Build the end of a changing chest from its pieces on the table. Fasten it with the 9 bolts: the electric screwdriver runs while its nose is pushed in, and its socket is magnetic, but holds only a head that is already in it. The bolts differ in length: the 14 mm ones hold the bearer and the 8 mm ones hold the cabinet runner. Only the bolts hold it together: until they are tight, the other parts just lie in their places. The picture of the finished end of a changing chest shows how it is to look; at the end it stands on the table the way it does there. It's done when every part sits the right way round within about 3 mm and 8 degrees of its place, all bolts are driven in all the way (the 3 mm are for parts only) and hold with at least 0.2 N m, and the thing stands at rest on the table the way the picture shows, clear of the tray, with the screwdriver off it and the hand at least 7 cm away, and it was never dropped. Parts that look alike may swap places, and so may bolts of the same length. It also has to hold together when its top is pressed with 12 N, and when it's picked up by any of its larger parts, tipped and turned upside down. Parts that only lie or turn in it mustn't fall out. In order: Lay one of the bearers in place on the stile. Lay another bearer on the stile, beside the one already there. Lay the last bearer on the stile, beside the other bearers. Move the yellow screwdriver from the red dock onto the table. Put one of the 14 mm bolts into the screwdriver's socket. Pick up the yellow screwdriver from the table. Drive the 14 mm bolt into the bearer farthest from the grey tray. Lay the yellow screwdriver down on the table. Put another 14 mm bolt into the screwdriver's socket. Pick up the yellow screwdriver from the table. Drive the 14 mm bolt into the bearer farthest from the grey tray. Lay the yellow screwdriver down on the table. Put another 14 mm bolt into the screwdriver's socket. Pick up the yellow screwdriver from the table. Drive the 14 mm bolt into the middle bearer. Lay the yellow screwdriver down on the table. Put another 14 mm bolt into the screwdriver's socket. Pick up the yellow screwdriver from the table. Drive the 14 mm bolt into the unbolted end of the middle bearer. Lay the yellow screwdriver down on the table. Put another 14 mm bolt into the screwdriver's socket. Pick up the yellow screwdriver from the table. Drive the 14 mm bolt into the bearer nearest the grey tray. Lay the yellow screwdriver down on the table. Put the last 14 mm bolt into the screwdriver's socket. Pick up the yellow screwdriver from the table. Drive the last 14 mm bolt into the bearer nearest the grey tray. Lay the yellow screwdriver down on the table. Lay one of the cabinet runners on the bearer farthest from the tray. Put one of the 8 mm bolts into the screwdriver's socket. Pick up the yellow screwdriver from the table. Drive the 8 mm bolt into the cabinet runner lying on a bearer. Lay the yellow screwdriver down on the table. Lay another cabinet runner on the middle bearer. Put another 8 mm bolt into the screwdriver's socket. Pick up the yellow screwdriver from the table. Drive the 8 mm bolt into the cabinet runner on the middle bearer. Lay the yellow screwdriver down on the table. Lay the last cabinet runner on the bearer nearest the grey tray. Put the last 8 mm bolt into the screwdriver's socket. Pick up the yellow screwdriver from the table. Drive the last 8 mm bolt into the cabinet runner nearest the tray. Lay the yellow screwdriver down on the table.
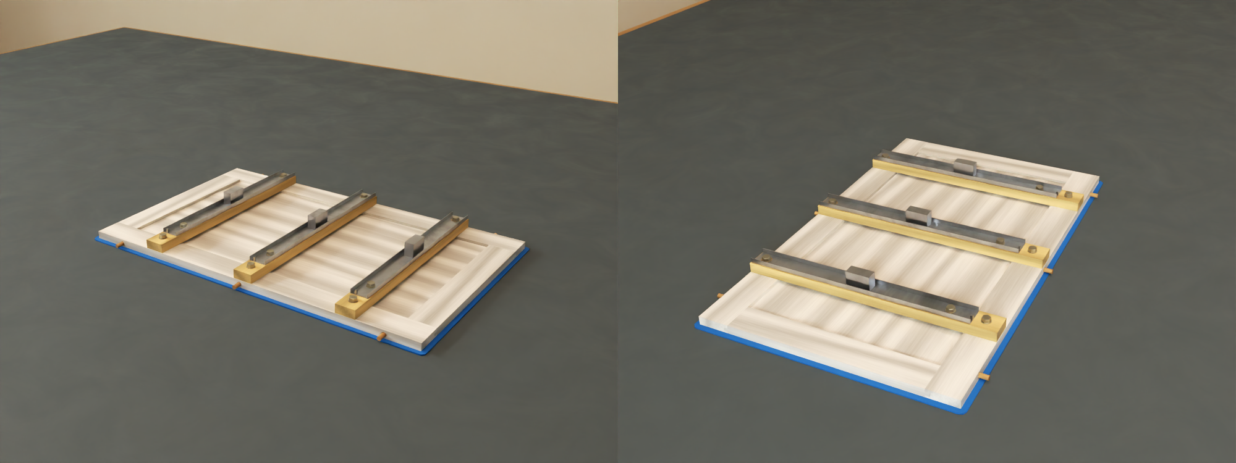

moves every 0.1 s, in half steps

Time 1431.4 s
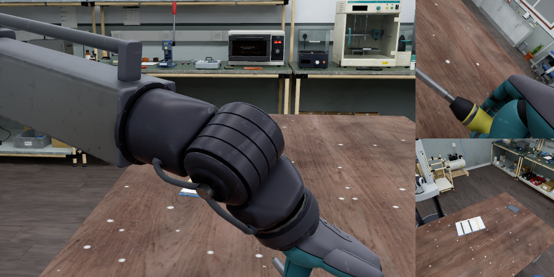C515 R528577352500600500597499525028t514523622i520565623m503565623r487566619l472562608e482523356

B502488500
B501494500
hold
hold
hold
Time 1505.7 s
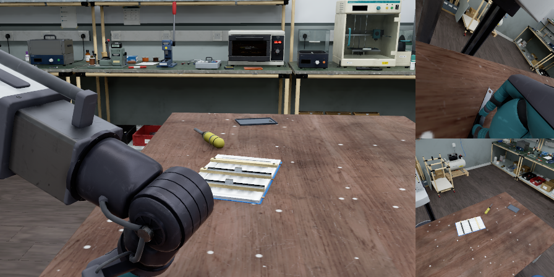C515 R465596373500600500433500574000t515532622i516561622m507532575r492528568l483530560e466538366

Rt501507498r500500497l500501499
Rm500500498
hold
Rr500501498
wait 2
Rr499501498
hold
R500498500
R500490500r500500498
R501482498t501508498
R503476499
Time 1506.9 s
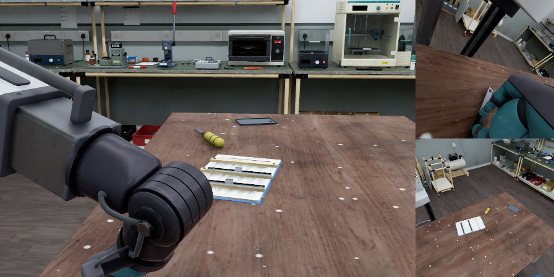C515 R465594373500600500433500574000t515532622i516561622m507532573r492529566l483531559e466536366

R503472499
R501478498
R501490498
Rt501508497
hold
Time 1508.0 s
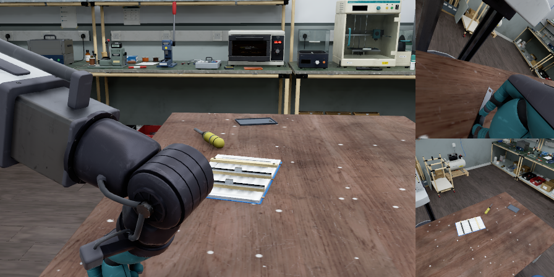C515 R465589373500600500433500574000t515532622i516561622m507532573r492529566l483531559e466533366

R500496500
R500490500
R502482501
R507474504500504500500
R514474512500512500500
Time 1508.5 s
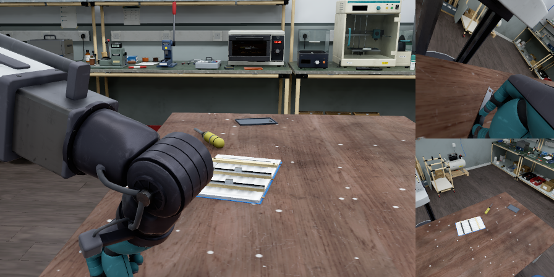C515 R466585373500600500434500575000t515532622i516561622m507532573r492529566l483531559e466529366

R523482525500522500500
R533490537500528500500
R536496543500534500500
R539500547501536498500
R540502550501536498500
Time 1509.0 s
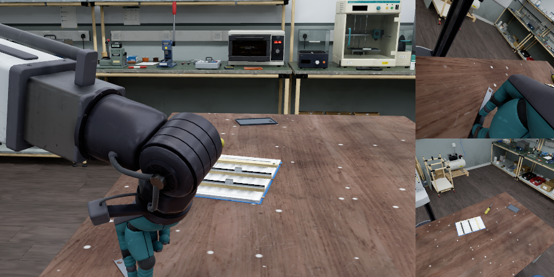C515 R474583383500600499456501590000t515532622i516561622m507532573r492529566l483531559e468527370

R541502552501536498500
R540500554501538498500
R538500558501538498500
R539500560501536498500
R540500563501536498500
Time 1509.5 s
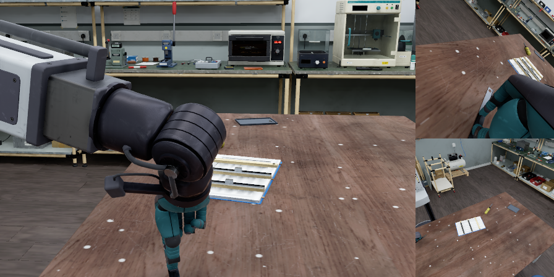C515 R483583396500600499484501599000t515532622i516561622m507532573r492529566l483531559e469527380

R540500563501536498500i500495499
R537502564501536498500
R536502566501536498500
R537502568498536499500i501494499
R535500567501534498500
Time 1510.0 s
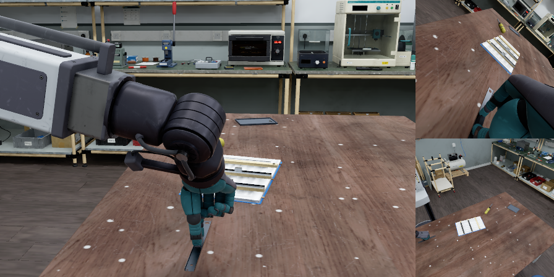C515 R494583416499600498520503598000t516533622i516561622m507532573r492529566l483531559e469526394

R533500566501532498500
R532500566501532498500
R530500565501530498500
R528502564501528498500
R527502561499528497500
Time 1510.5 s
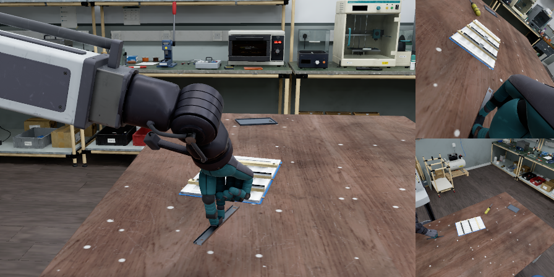C515 R502583433499600498546503589000t516533622i516561622m507532573r492529566l483531559e469526409

R526500558501528498500
R525500557501526498500
R525500557500524500500
R523500557500522500500
R520500553501522498500
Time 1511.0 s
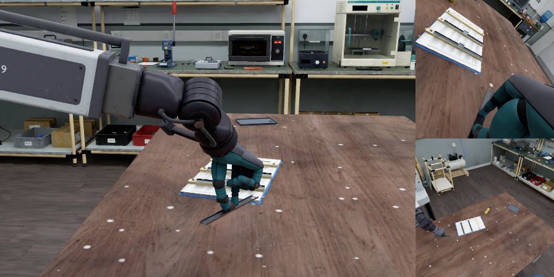C515 R508583449498600497566503575000t516533622i516561622m507532573r492529566l483531559e470526424

R517500551501522498500
R517500549500520500500
R517500549500520500500
R517500547501520498500
R515500546501518498500
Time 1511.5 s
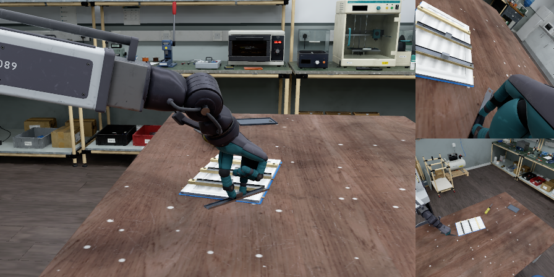C515 R512583461497600498578503563000t516533622i516561622m507532573r492529566l483531559e470526438

R515498546500516500500
R516498544500516500500
R515498546500518500500
R513500545500518500500
R513500545500516500500
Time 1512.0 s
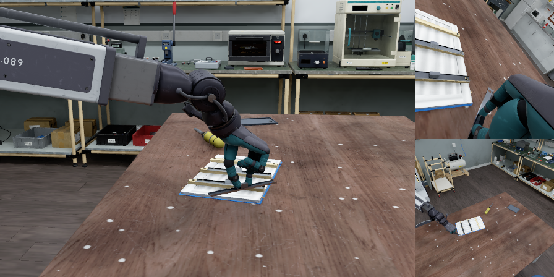C515 R516583475497600498588504548000t516533622i516561622m507532573r492529566l483531559e472526451

R513500545500516500500
R513498545500516500500
R512498547500518500500
R512500547501518498500
R511500548501516498500
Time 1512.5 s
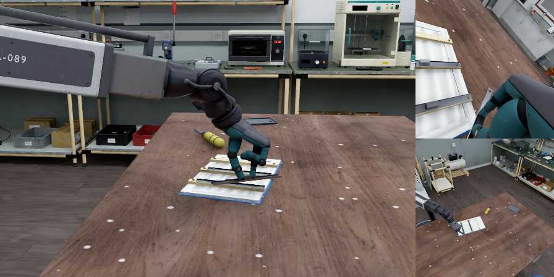C515 R519583488497600498594504533000t516533622i516561622m507532573r492529566l483531559e474527465

R510500550500516500500
R510500550500518500500
R512500551500520500500
R511500553500518500500
R510500555500518500500
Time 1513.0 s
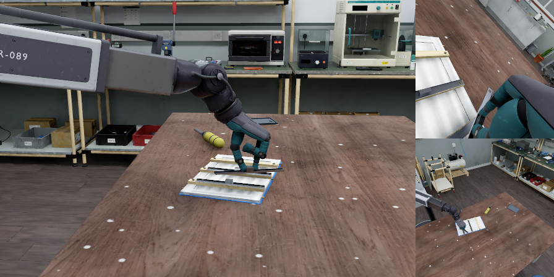C515 R522583502496600499598504517000t516533622i516561622m507532573r492529566l483531559e476527481

R509500556500520500500
R509498556502520501500
R509498556502518501500
R508500556500518500500
R507500557500520500500
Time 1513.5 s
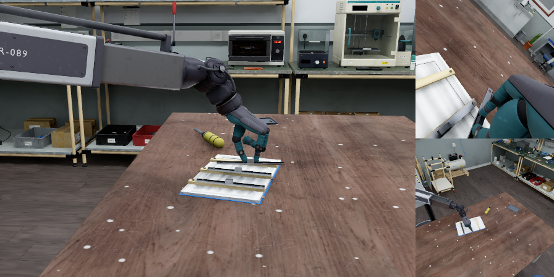C515 R524583517496600500600504501000t516533622i516561622m507532573r492529566l483531559e479527499

R508498556500520500500
R507498557500518500500
R505498556500518500500
R503498555500518500500
R500500556502518501500
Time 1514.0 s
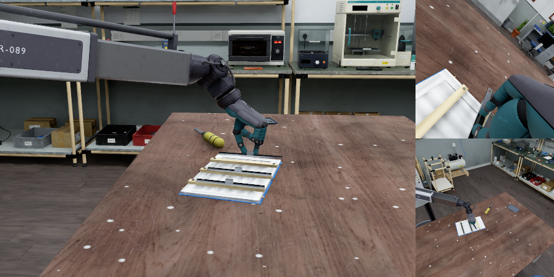C515 R525583534496600500598504481000t516533622i516561622m507532573r492529566l483531559e481527518

R501500555501518503500
R503502551500516504500
R505504543503514508500
R506506528506510514500
R509506513506506519500
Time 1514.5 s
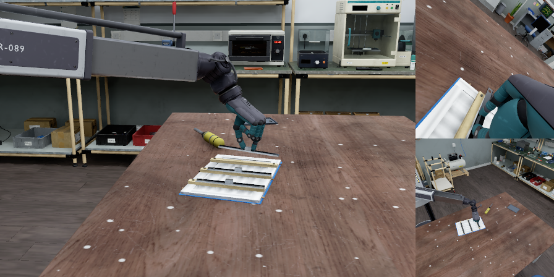C515 R525584546490599503594511468000t516533622i516561622m507532573r492529566l483531559e486527532

R508506502505502516500
R505504498504500513500
R504502497
hold
hold
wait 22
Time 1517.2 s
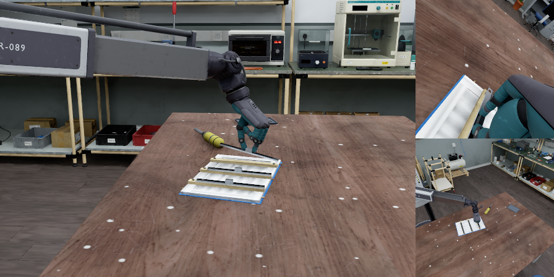C515 R526585547480598506592521467000t516533622i516561622m507532573r492529566l483531559e492527532

R501502498
R501506498502498501500
R501510498
R501510498502498501500
R499510497
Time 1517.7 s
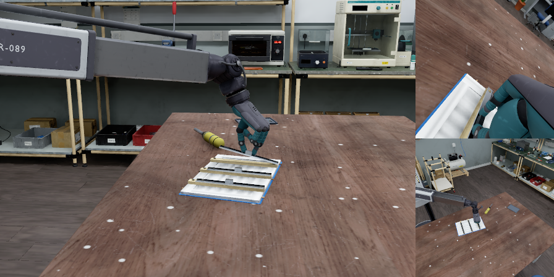C515 R526587547480598507593521469000t516533622i516561622m507532573r492529566l483531559e492528531

R500508496
R501506498
R501506498
R498504499501500498500
R497502501499500497500
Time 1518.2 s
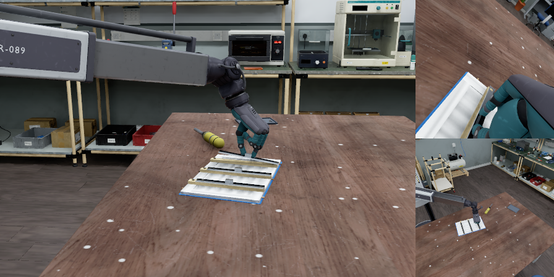C515 R526589547481598507593521469000t516532622i516561622m507532573r492529566l483531559e491530531

R499502502499500497500
R500502500
R499500497499500497500
R497500496
R496502498499500497500
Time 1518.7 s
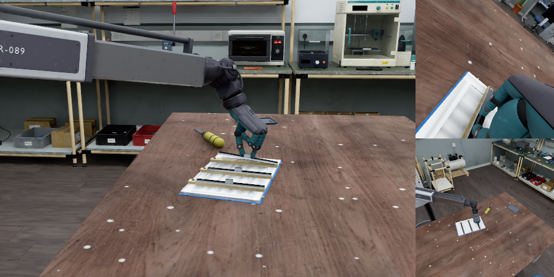C515 R525589547483598506593518469000t516532622i516561622m507532573r492529566l483531559e489531532

R498502499499500497500
R498502499499500497500
R498502499499500497500
R498502499498500495500
R497504501497500492500
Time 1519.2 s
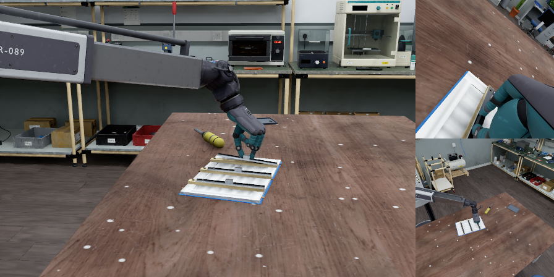C515 R525590547486599504594515469000t516532622i516561622m507532573r492529566l483531559e487532532

R497506501497500489500
R497506501497500487500
R498504499497500489500
R499504497497500492500i501495499
R501502498498500495500t500503499i500498500r500500499
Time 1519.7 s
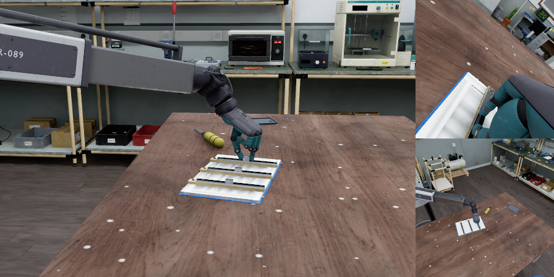C515 R524592548496600501595504468000t516533622i516561622m507532573r492529565l483531559e482535534

Rt500499500i500501500r499500500l501500500
Rr500500501l500500499
Rt500497500i500503500m500500503r500500503l500500503
Rt500498500i499504500m500501507r500501506l500500506
Rm499502509r499501508l500501509
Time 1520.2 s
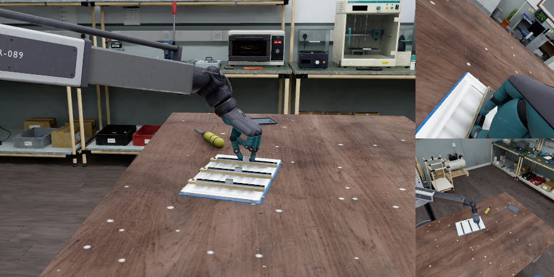C515 R524592548497600501595503468003t516530621i516564623m507533576r492529569l483531561e482536534

Ri499502500m499503509r499501507l500501507
Rm500503507l500501506
Rt500496500i500504500m500501503r500501503
Rt500494500i500506500m500501502r500501502
Rl500501502
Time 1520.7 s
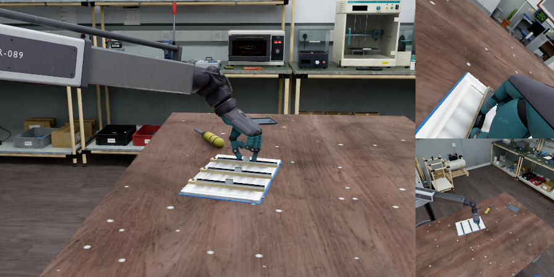C515 R524592548497600501595503468012t515526622i515570623m506536586r491531577l482532569e482536534

hold
Rm500500501
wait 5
R501496498
R501492498
R501484498
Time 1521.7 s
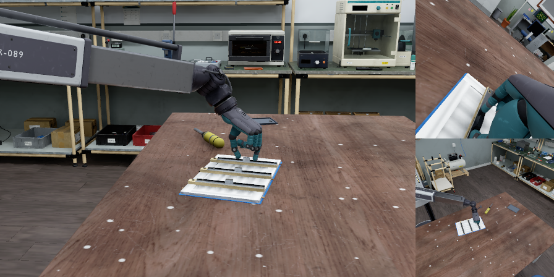C515 R524591548497600501595503468015t515524621i515571623m506536587r491532578l482532570e482535534

R501476498
R498472490501500503500
R494474481503500508500
R487476469507500517500
R482480455510500525500
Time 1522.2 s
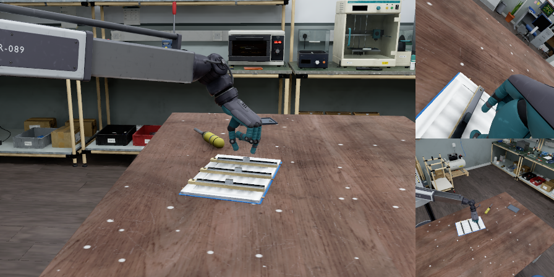C515 R522584543488599504594512469015t515524621i515571623m506536587r491532578l482532570e483528529

R482484457508500524500
R487488469504500518500
R493494483503500511500
R500498491
hold
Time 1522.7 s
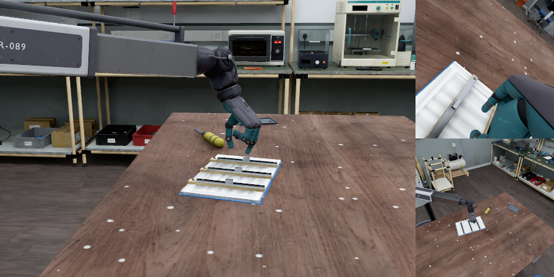C515 R519582538477597508592524469015t515524621i515571623m506536587r491532578l482532570e485523521

hold
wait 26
R501498498
R501492498
R501484498
R501476498
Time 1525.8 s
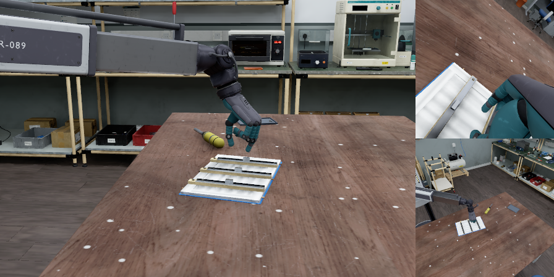C515 R519580538477597508592524469015t515524621i515571623m506536587r491532578l482532570e485522521

R503474499
R503480499
R501488498
R501494498
hold
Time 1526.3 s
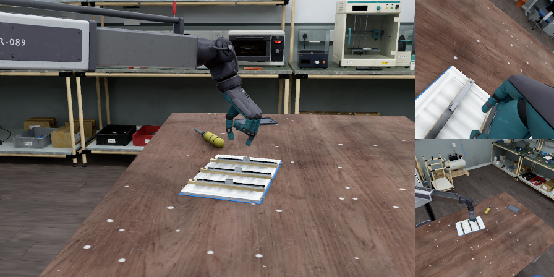C515 R519576538477597508592524469015t515524621i515571623m506536587r491532578l482532570e486518521

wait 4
B500502500
B500505500
B499508500
B499511500
B499514500
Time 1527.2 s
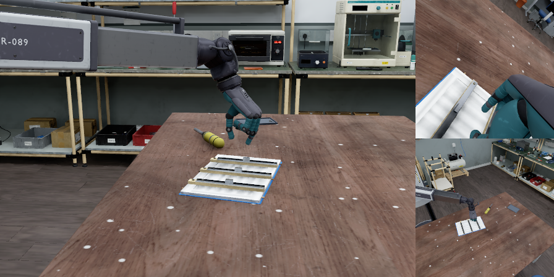C515 R519576541477597508592524469015t515524621i515571623m506536587r491532578l482532570e486518524

B499517500
B498520500
B498523500
B498526500
B498529500
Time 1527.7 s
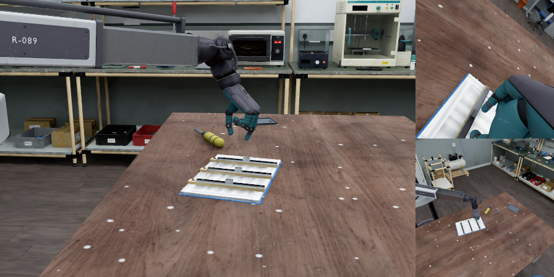C515 R519576552477597508592524469015t515524621i515571623m506536587r491532578l482532570e486518536

B497531500
R501498498 B497534500
B497536499
B497539499
B497542500
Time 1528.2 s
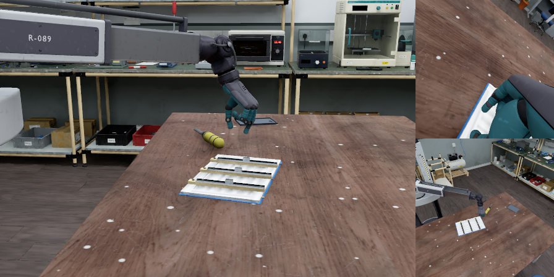C515 R520576570477597508592524469015t515524621i515571623m506536587r491532578l482532570e487518554

B496543500
B496546500
B496548500
B496550500
B496552500
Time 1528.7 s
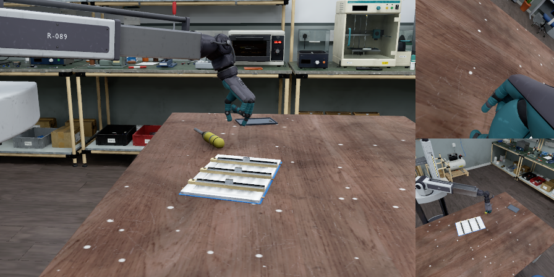C515 R521576596477597508592524469015t515524621i515571623m506536587r491532578l482532570e487518579

B496553500
B495555499
B495557499
B495558500
B495559500
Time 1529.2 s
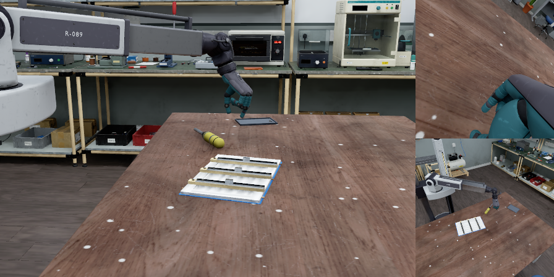C515 R521576622477597508592524469015t515524621i515571623m506536587r491532578l482532570e488518609

B495561500
B495561500
B495562499
B495563499
B495564500
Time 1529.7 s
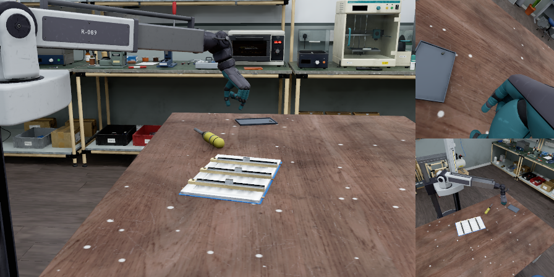C515 R523576654477597508592524469015t515524621i515571623m506536587r491532578l482532570e489518642

B495563500
B495564500
B495564500
B495564500
B495563499
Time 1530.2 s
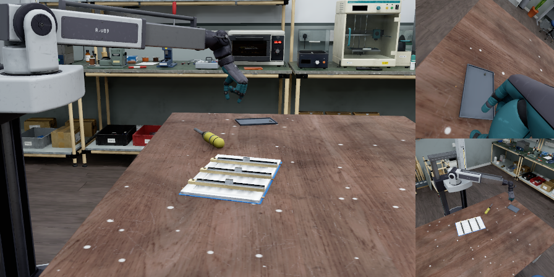C515 R524576692477597508592524469015t515524621i515571623m506536587r491532578l482532570e490518676

B495564499
B494564500
B494562500
B495561500
B496561500
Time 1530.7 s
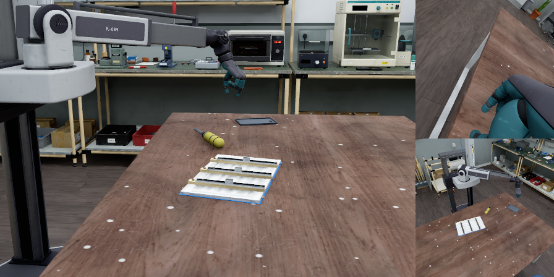C515 R525576726477597508592524469015t515524621i515571623m506536587r491532578l482532570e492518709

B495560499
B495559499
B495557500
B496555500
B496554500
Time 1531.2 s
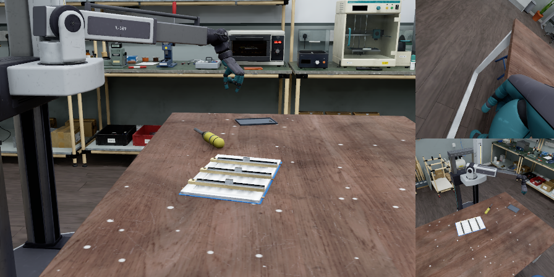C515 R526576757477597508592524469015t515524621i515571623m506536587r491532578l482532570e493518740

B496552500
B496550500
B496549500
B496547499
B496544499
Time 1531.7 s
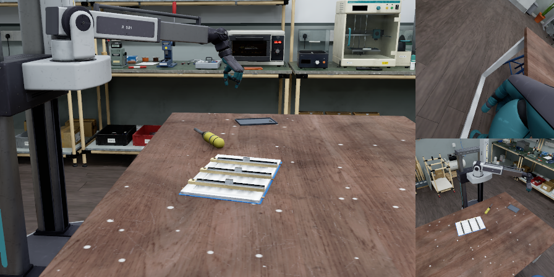C515 R527576781477597508592524469015t515524621i515571623m506536587r491532578l482532570e494518767

B496541500
B497540500
B497538500
B497535500
B497532500
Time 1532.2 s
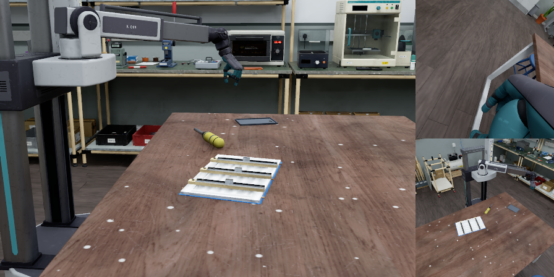C515 R528576803477597508592524468015t515524621i515571623m506536587r491532578l482532570e495518788

B498529500
B498527500
B498524500
B498521500
B498518500
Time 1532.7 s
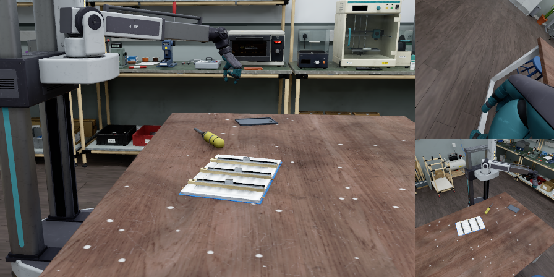C515 R529576818477597508592524468015t515524621i515571623m506536587r491532578l482532570e495518802

B499516500
B499513500
B499509500
B500506500
hold
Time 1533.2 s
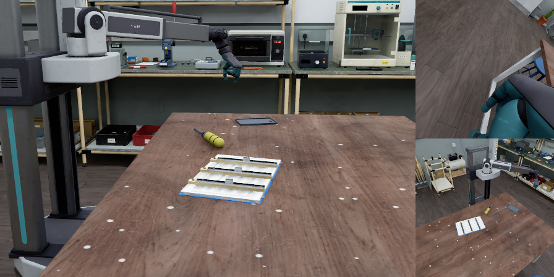C515 R529576824477597508592524468015t515524621i515571623m506536587r491532578l482532570e495518808

hold
hold
hold
hold
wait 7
Rt500498501i500503501
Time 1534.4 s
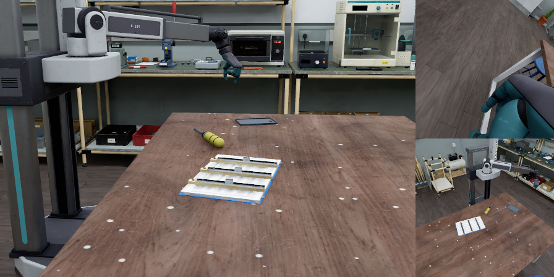C515 R529576824477597508592524468015t515524621i515571623m506536587r491532578l482532570e495518808

Rt499490502i499512500
Rt500478502i500523498
Rt500473501i500527496
Rt501478499i501521496
Rt500485498
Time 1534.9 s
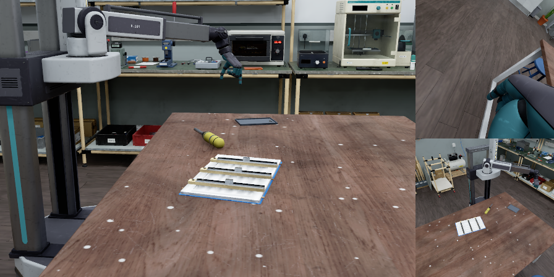C515 R529576824477597508592524468058t515495623i515601619m506536587r491532578l482532570e495518808

hold
hold
hold
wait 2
R503500490500502500500t500504500i500497501
R505500478500506500500t500508500i499494502
